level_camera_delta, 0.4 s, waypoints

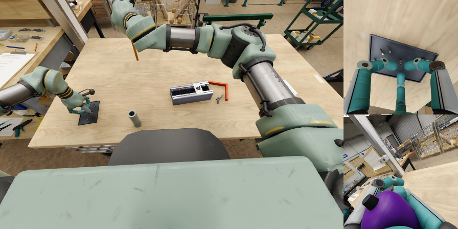R -205 179 550, -54 3 84, 39 89 22, 9, tips 0 0 136, -14 -8 56, 18 -12 84. L -472 555 332, 0 100 0, 85 0 -53, 17, tips 0 16 132, 14 -8 132, -14 -8 132. Base. Camera 573, 0 87 49, 100 0 0

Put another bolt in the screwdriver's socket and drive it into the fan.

R500500500499500499491t500502499i528521464m461513438 L499518500500501500501t500500500i500500500m500500500 B500500500
